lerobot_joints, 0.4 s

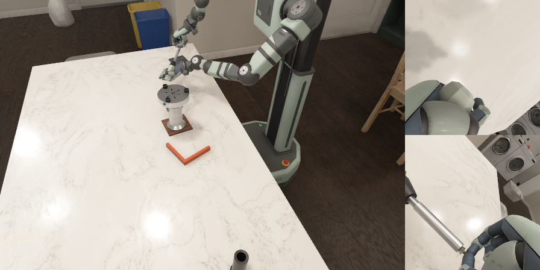R joints 130 6 20 123 40 22 33, 472 -210 920, -2 -1 -100, 91 -42 -1, 0, tips 15 35 90, 16 45 91, 5 38 53, -9 36 47. L joints 43 7 101 73 -21 40 61, 618 -74 877, 94 -24 23, -17 23 96, 0, tips 31 -51 87, 17 -31 66, 5 -27 63, -7 -24 59. Torso joints 766. Base. Camera 745 1123 1613, -20 -68 -70, -96 29 -1
{"right_j1.pos": 130.2, "right_j2.pos": 6.1, "right_j3.pos": 20.4, "right_j4.pos": 123.3, "right_j5.pos": 39.6, "right_j6.pos": 21.9, "right_j7.pos": 32.7, "right_grip.pos": 0, "right_thumb_x.pos": 15.4, "right_thumb_y.pos": 34.9, "right_thumb_z.pos": 90.0, "right_index_x.pos": 15.8, "right_index_y.pos": 44.9, "right_index_z.pos": 91.3, "right_middle_x.pos": 5.3, "right_middle_y.pos": 37.9, "right_middle_z.pos": 53.0, "right_ring_x.pos": -8.5, "right_ring_y.pos": 36.0, "right_ring_z.pos": 47.2, "left_j1.pos": 43.1, "left_j2.pos": 7.3, "left_j3.pos": 100.6, "left_j4.pos": 73.4, "left_j5.pos": -21.0, "left_j6.pos": 40.3, "left_j7.pos": 60.6, "left_grip.pos": 0, "left_thumb_x.pos": 31.0, "left_thumb_y.pos": -50.8, "left_thumb_z.pos": 87.4, "left_index_x.pos": 16.6, "left_index_y.pos": -30.9, "left_index_z.pos": 66.1, "left_middle_x.pos": 4.6, "left_middle_y.pos": -27.1, "left_middle_z.pos": 62.8, "left_ring_x.pos": -7.3, "left_ring_y.pos": -23.7, "left_ring_z.pos": 59.5, "t1.pos": 766.3, "forward.pos": 0.0, "left.pos": 0.0, "turn_left.pos": 0.0}

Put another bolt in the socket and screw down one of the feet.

{"right_j1.pos": 129.7, "right_j2.pos": 5.7, "right_j3.pos": 20.7, "right_j4.pos": 121.2, "right_j5.pos": 40.0, "right_j6.pos": 17.9, "right_j7.pos": 32.5, "right_grip.pos": 0, "right_thumb_x.pos": 16.7, "right_thumb_y.pos": 45.2, "right_thumb_z.pos": 83.8, "right_index_x.pos": 18.8, "right_index_y.pos": 32.9, "right_index_z.pos": 82.3, "right_middle_x.pos": 5.3, "right_middle_y.pos": 37.9, "right_middle_z.pos": 52.9, "right_ring_x.pos": -8.6, "right_ring_y.pos": 35.8, "right_ring_z.pos": 47.4, "left_j1.pos": 43.1, "left_j2.pos": 7.4, "left_j3.pos": 101.0, "left_j4.pos": 73.7, "left_j5.pos": -20.4, "left_j6.pos": 40.5, "left_j7.pos": 60.9, "left_grip.pos": 0, "left_thumb_x.pos": 29.0, "left_thumb_y.pos": -61.7, "left_thumb_z.pos": 81.5, "left_index_x.pos": 15.8, "left_index_y.pos": -36.2, "left_index_z.pos": 42.9, "left_middle_x.pos": 4.7, "left_middle_y.pos": -37.0, "left_middle_z.pos": 40.4, "left_ring_x.pos": -8.2, "left_ring_y.pos": -34.2, "left_ring_z.pos": 36.8, "t1.pos": 766.4, "forward.pos": 0.0, "left.pos": 0.0, "turn_left.pos": 0.0}
